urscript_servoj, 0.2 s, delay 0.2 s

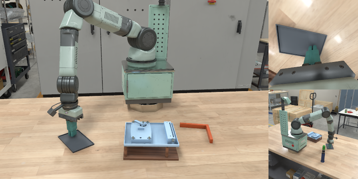R joints 64 60 19 106 -48 23 -154, 299 -373 19, 0 0 -100, -57 -82 0, 3. Camera 1257 -218 573, -93 11 -35, 11 99 1
servoj([1.1110, 1.0467, 0.3324, 1.8493, -0.8298, 0.4000, -2.6841])
rq_move(247)

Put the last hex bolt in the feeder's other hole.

servoj([1.1099, 1.0018, 0.3319, 1.8682, -0.7693, 0.4117, -2.5989])
rq_move(253)
